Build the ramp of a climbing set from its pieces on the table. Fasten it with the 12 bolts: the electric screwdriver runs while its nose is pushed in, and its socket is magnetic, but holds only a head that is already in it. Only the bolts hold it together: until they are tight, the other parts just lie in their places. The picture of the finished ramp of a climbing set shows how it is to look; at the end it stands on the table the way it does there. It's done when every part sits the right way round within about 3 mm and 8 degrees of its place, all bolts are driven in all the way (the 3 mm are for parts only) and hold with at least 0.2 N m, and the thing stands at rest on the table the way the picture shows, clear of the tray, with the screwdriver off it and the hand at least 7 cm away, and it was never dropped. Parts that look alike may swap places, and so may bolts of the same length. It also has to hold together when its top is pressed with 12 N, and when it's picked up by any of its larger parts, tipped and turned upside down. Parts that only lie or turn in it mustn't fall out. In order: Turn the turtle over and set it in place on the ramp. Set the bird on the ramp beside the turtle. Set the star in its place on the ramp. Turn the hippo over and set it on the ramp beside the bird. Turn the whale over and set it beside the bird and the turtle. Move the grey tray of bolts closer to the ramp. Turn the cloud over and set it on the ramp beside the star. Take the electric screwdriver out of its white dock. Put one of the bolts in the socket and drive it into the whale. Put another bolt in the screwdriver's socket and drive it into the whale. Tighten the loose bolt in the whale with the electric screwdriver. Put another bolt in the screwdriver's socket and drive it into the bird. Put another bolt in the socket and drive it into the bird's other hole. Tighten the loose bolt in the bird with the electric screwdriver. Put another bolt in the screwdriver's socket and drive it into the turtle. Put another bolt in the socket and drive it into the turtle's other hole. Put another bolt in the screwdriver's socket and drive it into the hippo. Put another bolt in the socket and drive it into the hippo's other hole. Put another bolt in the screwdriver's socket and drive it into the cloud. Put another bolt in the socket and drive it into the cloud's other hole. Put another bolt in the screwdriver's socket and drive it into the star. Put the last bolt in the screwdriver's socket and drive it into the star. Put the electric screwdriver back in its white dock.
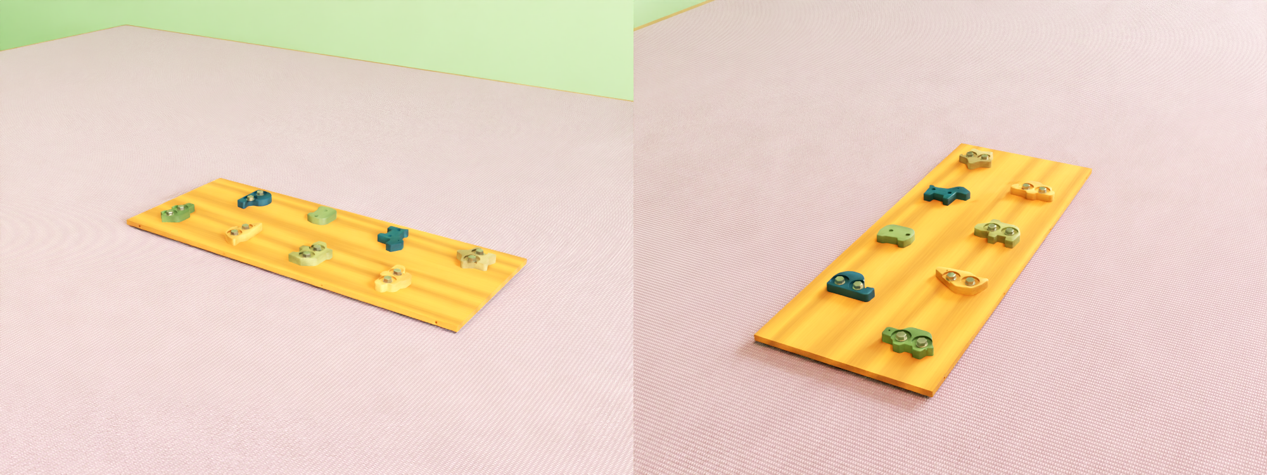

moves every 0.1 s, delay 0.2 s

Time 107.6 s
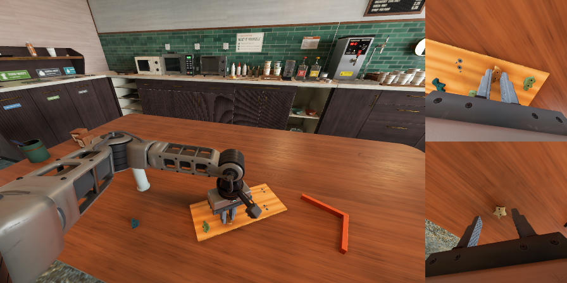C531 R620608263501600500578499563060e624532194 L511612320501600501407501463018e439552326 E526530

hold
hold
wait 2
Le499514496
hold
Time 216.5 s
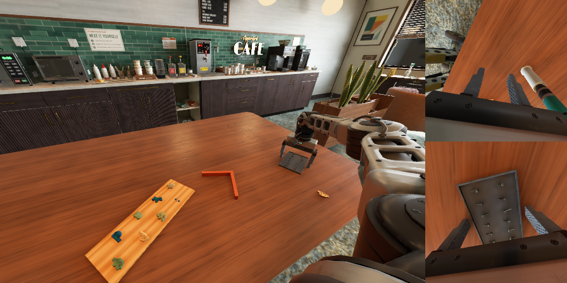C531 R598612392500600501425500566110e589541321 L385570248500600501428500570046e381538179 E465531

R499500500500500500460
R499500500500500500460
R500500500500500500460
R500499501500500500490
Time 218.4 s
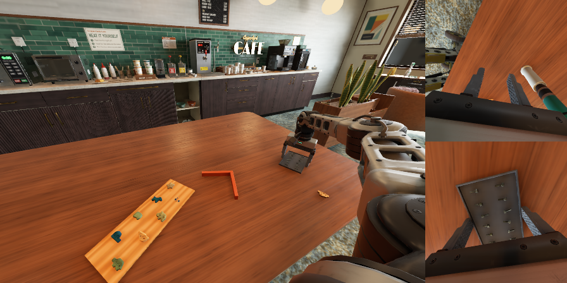C531 R598611391500600500424500566096e589541321 L385570247500600500428500570046e381538179 E465531

R463475476500506501500
R460479476500505501500
R459479476500505500500
R459479476499506500500
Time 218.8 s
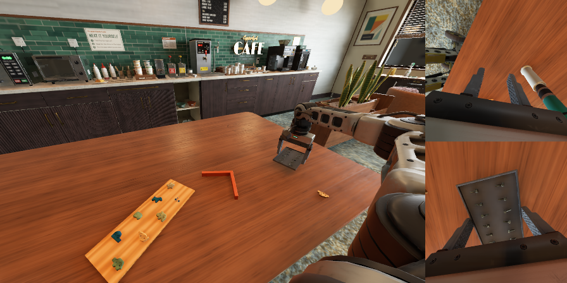C531 R585600383500600501430500571096e598537312 L385570248500600500428500570046e381538179 E465531

R459479476500506501500
R459478476500506501500
R460477476500506501500
R460478476500505501500
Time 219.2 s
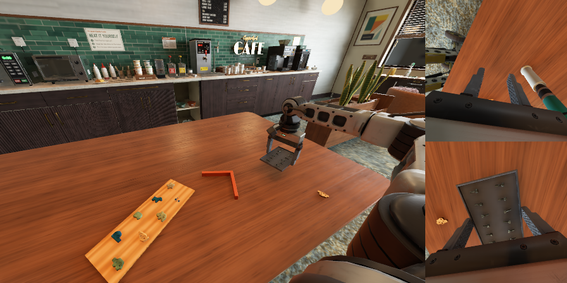C531 R570593374501600500436500577096e602536309 L385570248500600500428500570046e381538179 E465531

R460479476499505500500
R459479476499505500500
R459480476500505501500
R459479474500506501500
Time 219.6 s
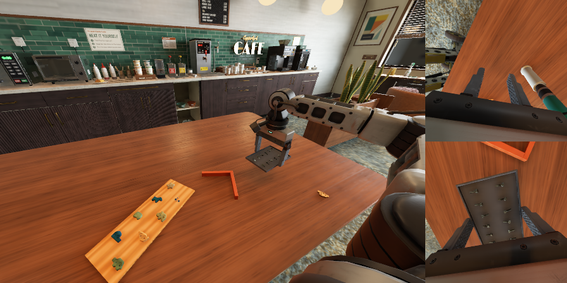C531 R550584362501600500444500583096e600536311 L385570248500600500428500570046e381538179 E465531

R460477474500506500500e484494516
R462477476500505500500
R463479477499504501500
R471485483499504500500e482494514
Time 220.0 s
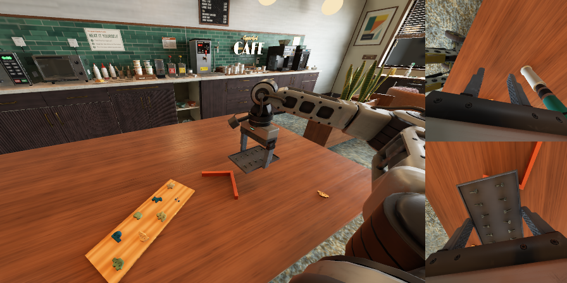C531 R533576351500600501452500588096e595535317 L385571248500600500428500570046e381538179 E465531

R481489489 Le499504502
R491494494500501500500e494497504
hold
R499496500
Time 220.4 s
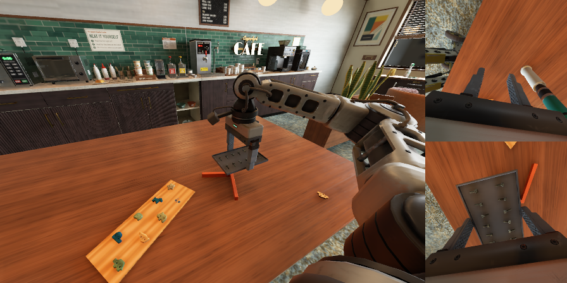C531 R520570344500600500457500590096e587533323 L385571248500600500428500570046e381538179 E465530

hold
hold
hold
B496500500
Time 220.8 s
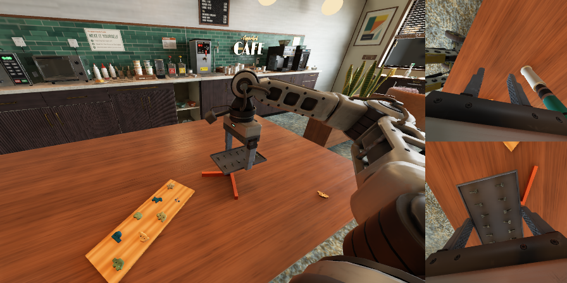C531 R519570343500600500457501590096e586532323 L385571248500600500428500570046e381537178 E465531

B485500500
B470500500
B460500500
B461500499
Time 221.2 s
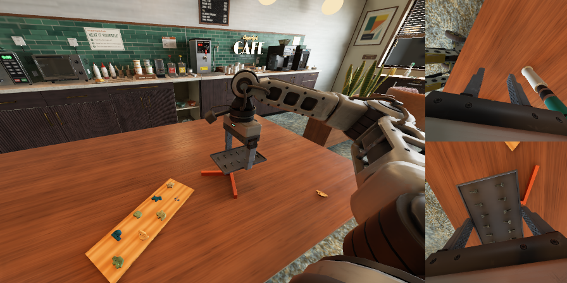C531 R519570343500600499457501590096e587532323 L385571247500600500429500570046e381537178 E465531

B471500499
R500498501 B487500499
R502498501500501500500 L500501504500501500500 B499500491
R509498500500502500500 L501501511499503500500 B503500474
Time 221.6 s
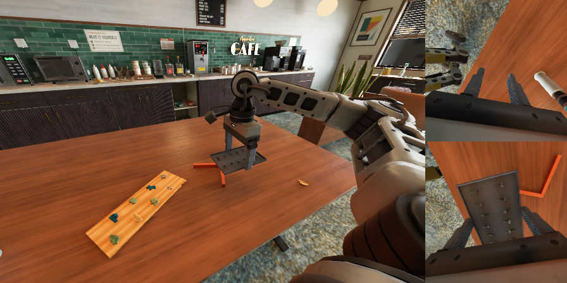C531 R519570343500600500457500590096e586532324 L385571248500600501428499570046e381538179 E464530

R521497497500505500500 L505500520499505500500 B502500457
R528497495500506500500 L509499525500506500500 B500500445
R525497495500506500500 L508499523500505500500 B500500439
R517497496500504500500 L505500516500504500500 B500500440
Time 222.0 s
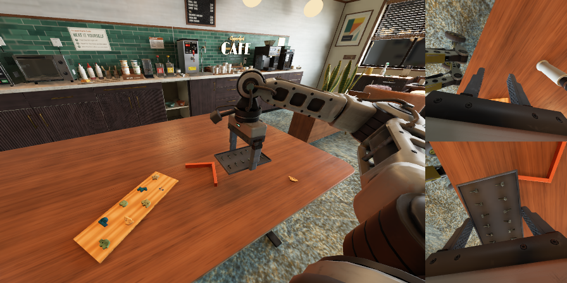C531 R524570342500600500461500592096e591533320 L386571252500600500432500573046e380538184 E465531

L501500506 B499500448
R494497500500498500500 L498500494501499500500 B499500461
R483497502500496500500 L495500483501496500500 B500500477
R474497504500495499500 L492501476500494500500
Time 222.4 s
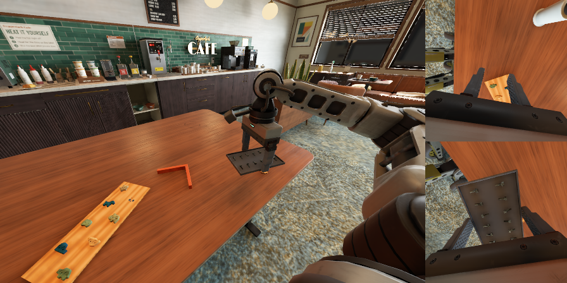C531 R532570341500600500467500594096e596534315 L388571259500600499436501577046e379539192 E465531

R473497504500494499500 L492501475500494500500
R479497502500495500500 L495500480500495500500
R489497501 L498499488
R496497501501499500500 L499500495500499500500
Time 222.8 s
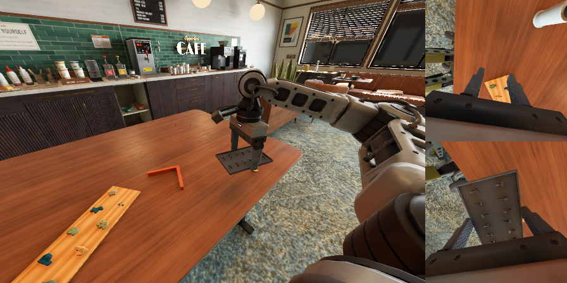C531 R522570343500600500459501591096e589533321 L386571251500600500430500572046e380538182 E465531

hold
hold
hold
hold
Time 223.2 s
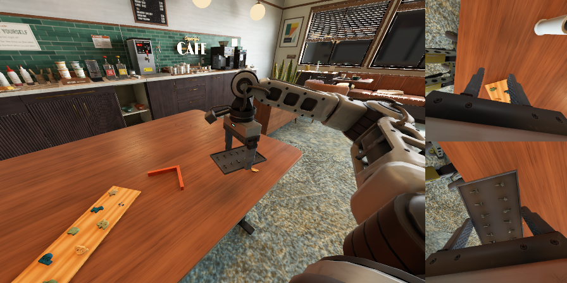C531 R519570343500600500457500590096e586533323 L385571248500600500429500570046e381538179 E465531

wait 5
E509500
E533500
E562500
E584500
E585500
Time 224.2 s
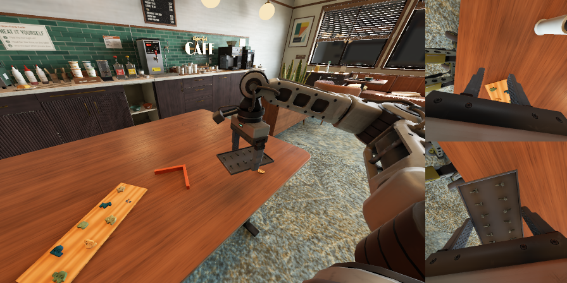C531 R528570341500600500464500593096e593533316 L387571256500600500434500575046e378538188 E469531

E564500
hold
hold
hold
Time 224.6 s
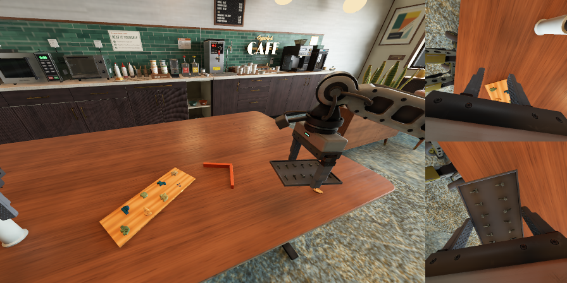C531 R563570326500600500497500600096e617533281 L402571292500600500462500593046e371538230 E488531

hold
hold
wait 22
R495501499
R490507499
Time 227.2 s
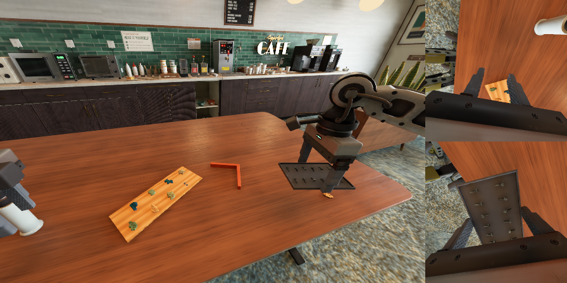C531 R566570324500600500500500600096e618533277 L404571294500600500465500594046e371538234 E490531

R480516499
R470525499
R465530498
R463531497
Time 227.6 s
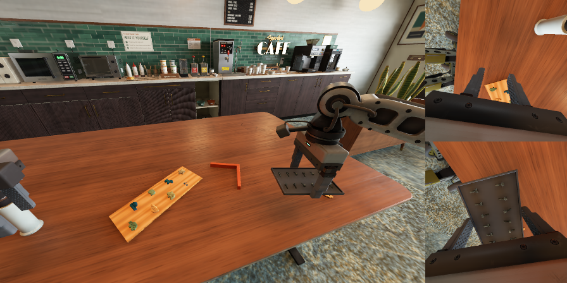C531 R560576324500600500500500600096e617533280 L404571294500600500465500594046e371538234 E490531

R461531497
R460531497
R465529497
R472526498e480510517
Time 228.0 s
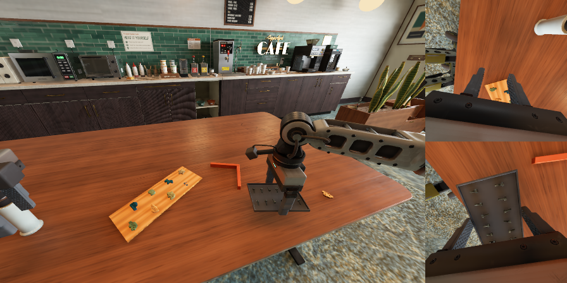C531 R543592323501600500500500600096e609538290 L404571294500600500465500594046e371538234 E490531

R482523499
R490521499
R496518499
R499515500
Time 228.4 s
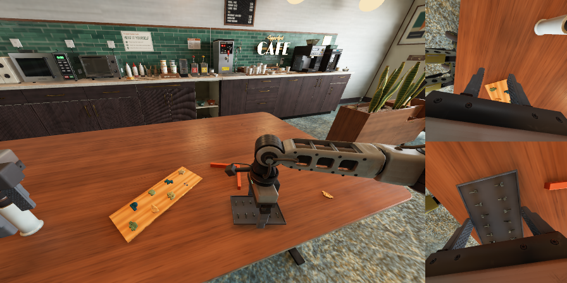C531 R532605322501600500500500600096e601544298 L404571294500600500465500594046e371538234 E490531

R500510501
R501506500
R500502499
R500503499500500500514
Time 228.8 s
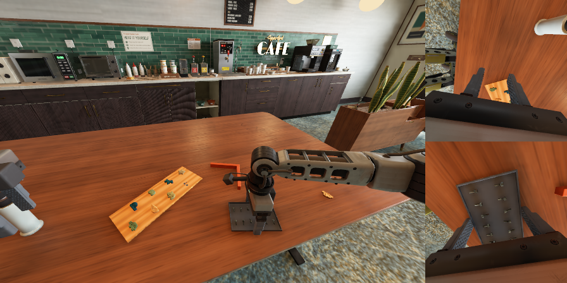C531 R532612322500600500500500600096e599547298 L404571294500600500465500594046e371538234 E490531

hold
hold
hold
hold
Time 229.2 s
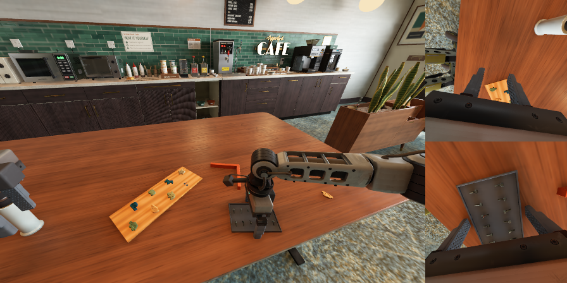C531 R532613322500600500500500600110e599548299 L404571294500600500465500594046e371538234 E490531

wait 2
R500494500
R500486500
R500482500
R501484499
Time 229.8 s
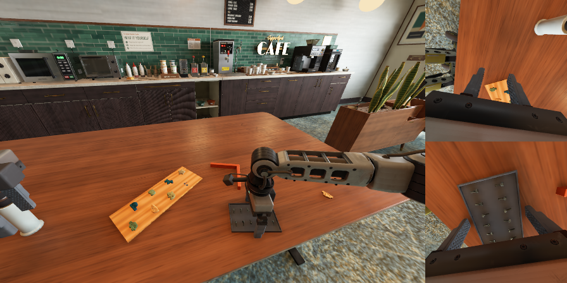C531 R532611322500600500500500600110e599548299 L404571294500600500465500594046e371538234 E490531

R500490499
R500496500
hold
hold
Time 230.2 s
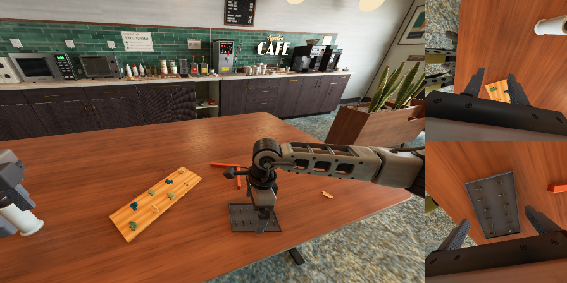C531 R532606322500600500500500600110e600545298 L404571294500600500465500594046e371538234 E490531

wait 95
R500498500
R500492501
R504488502500498500500
R517488504500494500500
R531491508500491500460
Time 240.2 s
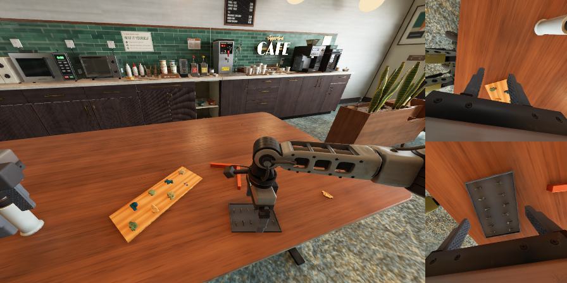C531 R532604322500600500500500600110e600545299 L404571294500600500465500594046e371538234 E490531

R540497511500490500460
R544502513500490500460
R545504514500490500484
R545504514500490500500
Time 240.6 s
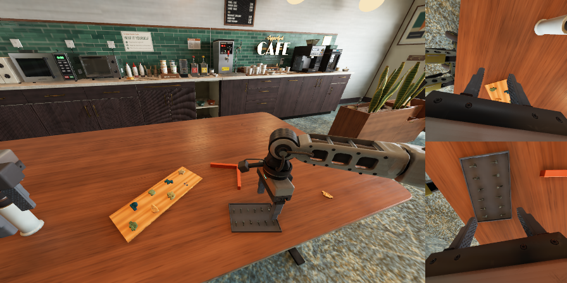C531 R544600325500600500488500599070e608542292 L404571294500600500465500594046e371538234 E490531

R544504513500490500500
R544503513500490499500
R544503513500490499500
R544503513500490500500
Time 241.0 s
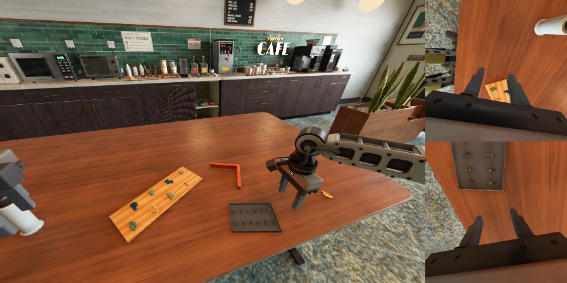C531 R564602331500600500473500596054e616541282 L404571294500600500465500594046e371538234 E490531

R545502514500490500500
R545502514501490500500
R545504514501490500500
R542506513500490499500e501497498
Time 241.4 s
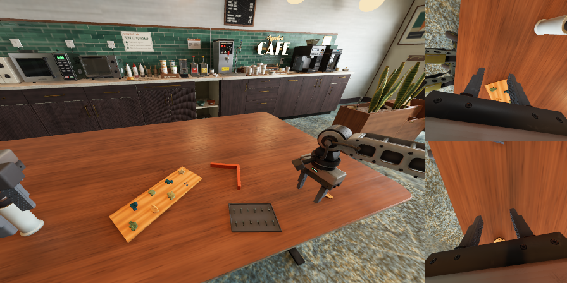C531 R584603337500600500458500591054e620540275 L404571294500600500465500594046e371538234 E490531

R532507510500492499500
R521509507500495499500
R510512503
R503511501
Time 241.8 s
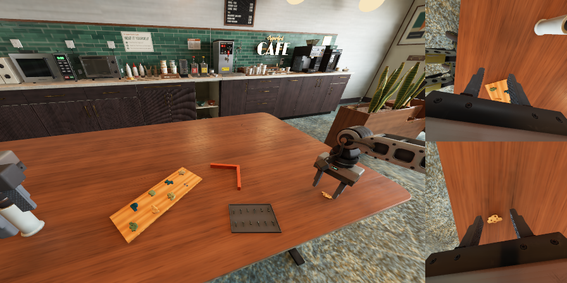C531 R602606343500600500446500584054e620541274 L404572294500600500465500594046e371538234 E490531

hold
hold
R499500500
hold
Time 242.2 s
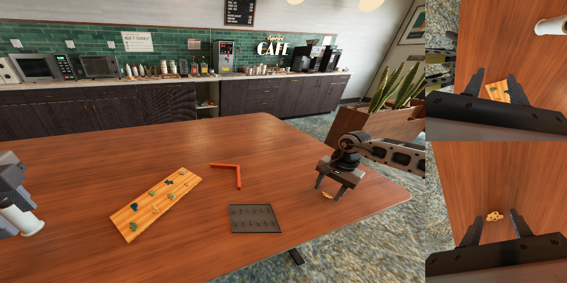C531 R604611344501600500444500583054e620542275 L404572294500600500465500594046e371538234 E490531

hold
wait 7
R500500500500500501496
R503502500500499501500
R506504500
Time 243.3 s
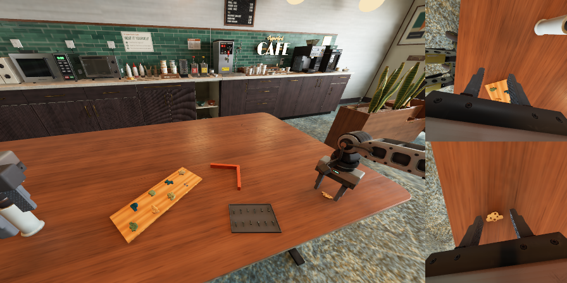C531 R604611344501600500445500583054e620542275 L404572294500600500465500594046e371538234 E490531

R506506500500499500500
R504508500
R501507500
R500504500
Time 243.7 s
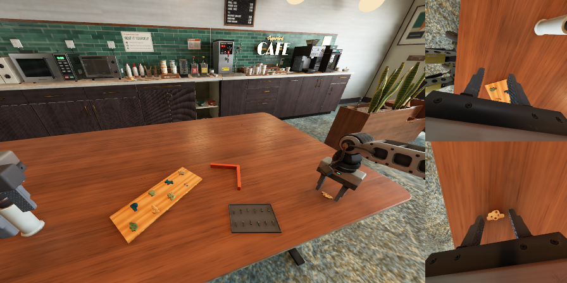C531 R606612344500600500443500582050e620542274 L404572294500600500465500594046e371538234 E490531

hold
R500501500
R500501500500500500460
R500501500500500500460
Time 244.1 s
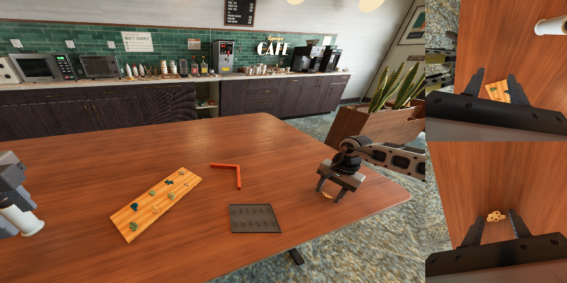C531 R606614344500600500443500582050e620542275 L404572294500600500465500594046e371538234 E490531

R500501500500499501462
R500501500
R500501500500500500500
hold
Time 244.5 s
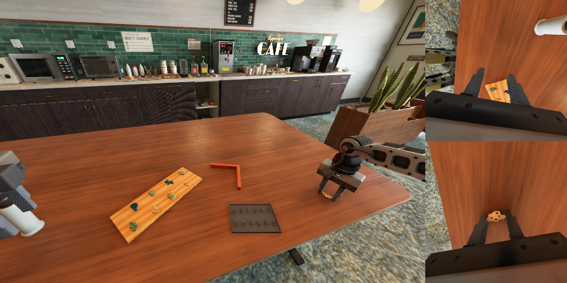C531 R606614344499600500443500582035e620542275 L404572294500600500465500594046e371538234 E490531

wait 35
R500498500 L503500501500501498492
R500491500500501501500 L510501503501502494500
R493484499500505504500 L520503506503505488500
R477482496498511510500 L533506509505508480500
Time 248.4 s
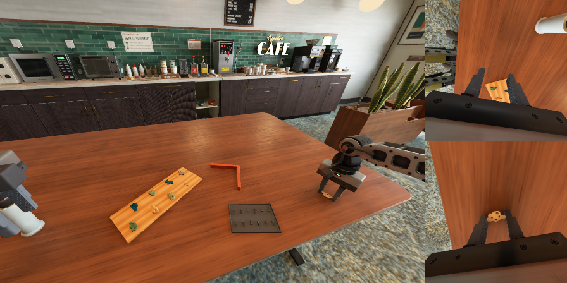C531 R606613343499600500443500582035e620542275 L405572295503600500466500594038e371538234 E490531

R463483492495515515500 L544507512507510473500
R454486490493517517500 L550506515510511470500
R450488489492518517500 L552504516512511469500
R448488488492517517500 L552503517513510468500
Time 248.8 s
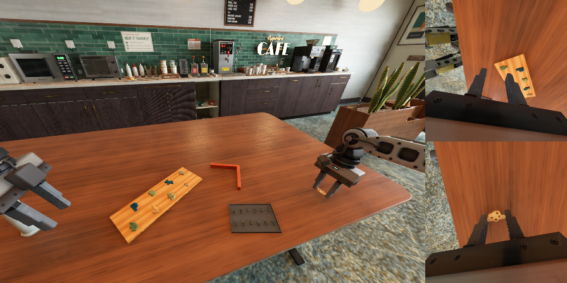C531 R595606341482598497459495591035e621541273 L421574299535593506479501598038e371540233 E490531

R448487489491517517500 L550503518514509468500
R448488490489516517500 L549503517515508469500
R448489490488515517500 L550502517517507469500e507525510
R448489488487515517500 L549501516518506469500
